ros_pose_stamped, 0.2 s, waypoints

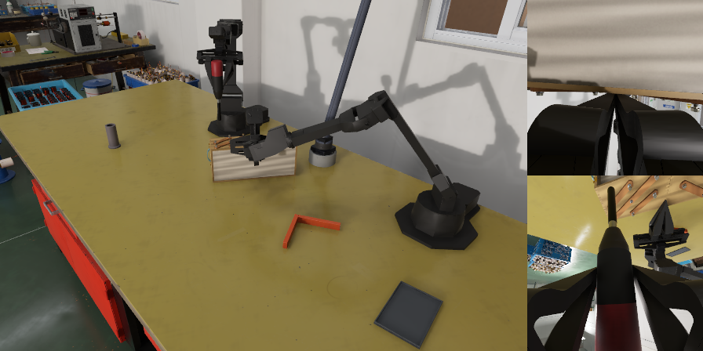R 306 -211 311, 54 53 -66, -70 72 0, 36. L 273 -74 135, -58 -75 -31, 79 -61 -1, 0. Camera 1002 781 664, -58 -64 -50, -74 67 1
right_pose: {position: {x: 0.3064, y: -0.2110, z: 0.3106}, orientation: {x: -0.343, y: 0.843, z: 0.156, w: 0.384}}
right_gripper: {position: 0.0358}
left_pose: {position: {x: 0.2727, y: -0.0743, z: 0.1346}, orientation: {x: 0.726, y: 0.360, z: -0.527, w: 0.255}}
left_gripper: {position: 0.0000}

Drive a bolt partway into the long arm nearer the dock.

right_pose: {position: {x: 0.2862, y: -0.1769, z: 0.3129}, orientation: {x: -0.392, y: 0.820, z: 0.176, w: 0.377}}
right_gripper: {position: 0.0258}
left_pose: {position: {x: 0.2730, y: -0.0742, z: 0.1346}, orientation: {x: 0.727, y: 0.360, z: -0.527, w: 0.255}}
